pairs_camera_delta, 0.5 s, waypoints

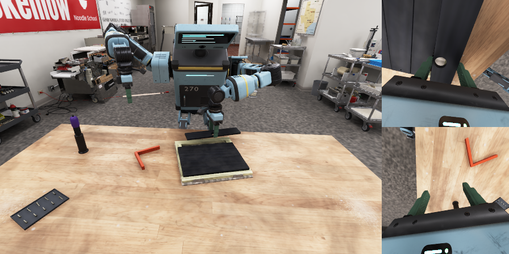R -314 -149 990, -1 88 47, 34 44 -83, 81. L 120 26 1037, -1 88 47, -24 -46 86, 59. Base. Camera 594, 1 -88 -47

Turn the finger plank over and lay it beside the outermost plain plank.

R: position x=+2 y=-1 z=+0 rotation rx=+0.1 ry=-0.1 rz=+0.2 | L: position x=+1 y=+0 z=+0 rotation rx=-0.1 ry=-0.1 rz=+0.2 grip=-19 | base forward=-6 left=-16 turn_left=-4.1
